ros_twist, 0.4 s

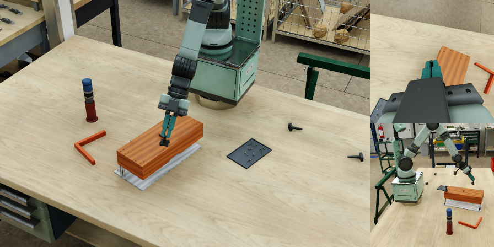R 541 61 203, 60 1 -80, 27 -94 19, 7. Camera 1664 733 1239, -70 -38 -61, -47 88 0

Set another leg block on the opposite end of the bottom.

twist: {linear: {x: 0.096, y: -0.067, z: -0.024}, angular: {x: 0.09, y: -0.44, z: -0.53}}
gripper: {position: 0.000}
